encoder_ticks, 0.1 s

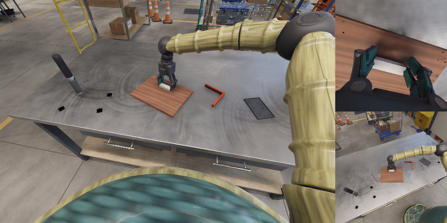R joints 108 9 65 84 -69 -70 90, 772 143 35, -1 0 -100, -39 -92 0, 76. Torso joints 482. Camera 126 14 566, 63 12 -77, 19 -98 0
3277,2146,2782,3006,1268,1248,3077,76,482

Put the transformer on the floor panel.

3275,2146,2779,3006,1267,1252,3077,66,482
